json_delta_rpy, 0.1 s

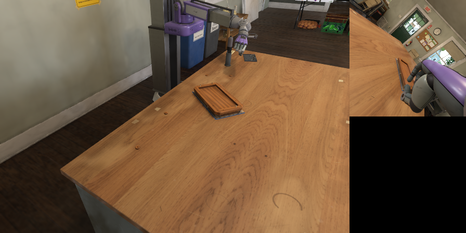R 726 -401 152, -3 -40 -92, 39 -85 35, 0, tips 18 36 104, 19 60 104, 7 37 87, -8 31 77, -18 32 70. Base. Camera 1205 -1810 698, -47 67 -58, 82 57 -2

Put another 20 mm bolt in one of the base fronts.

{"arm": {"position": {"x": 1.1, "y": 22.3, "z": -0.1}, "rotation": {"roll": 2.3, "pitch": -2.3, "yaw": -1.4}}}
